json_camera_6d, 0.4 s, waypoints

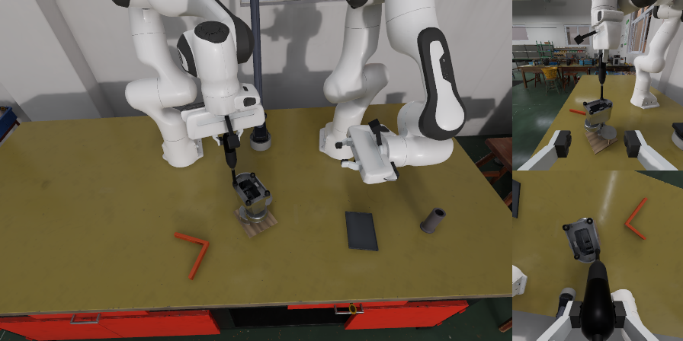R -76 -87 748, 4 67 74, -96 24 -16, 32. L 242 -47 769, -100 4 2, -2 -74 67, 58. Camera 884, -4 -67 -74
{"right": {"position": [-0.076, -0.087, 0.748], "rotation": [0.284, 0.700, -0.655, -0.958, 0.235, -0.165], "gripper": 0.032}, "left": {"position": [0.242, -0.047, 0.769], "rotation": [-0.044, -0.671, -0.740, -0.021, -0.740, 0.672], "gripper": 0.058}}

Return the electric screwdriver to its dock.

{"right": {"position": [-0.075, -0.099, 0.734], "rotation": [0.283, 0.697, -0.659, -0.958, 0.235, -0.163], "gripper": 0.000}, "left": {"position": [0.173, -0.060, 0.752], "rotation": [-0.045, -0.672, -0.739, -0.024, -0.739, 0.673], "gripper": 0.058}}
